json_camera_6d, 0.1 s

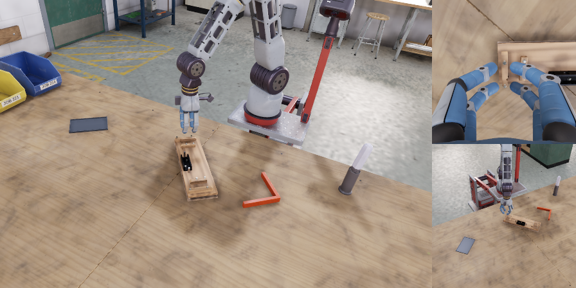R -106 -66 1207, -8 80 59, 26 59 -76, 19, tips 19 -17 147, 18 17 146, -18 17 147, -18 -17 146. Base. Camera 764, 9 -80 -59
{"arm": {"position": [-0.106, -0.066, 1.207], "rotation": [0.963, -0.087, 0.254, 0.255, 0.594, -0.763], "gripper": 0.019, "thumb": [0.019, -0.017, 0.147], "index": [0.018, 0.017, 0.146], "middle": [-0.018, 0.017, 0.147], "ring": [-0.018, -0.017, 0.146]}, "base": [0.000, 0.000, 0.000]}

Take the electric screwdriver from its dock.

{"arm": {"position": [-0.104, -0.086, 1.192], "rotation": [0.963, -0.088, 0.254, 0.255, 0.594, -0.763], "gripper": 0.019, "thumb": [0.019, -0.018, 0.147], "index": [0.018, 0.017, 0.146], "middle": [-0.018, 0.017, 0.146], "ring": [-0.018, -0.016, 0.146]}, "base": [0.000, 0.000, 0.000]}
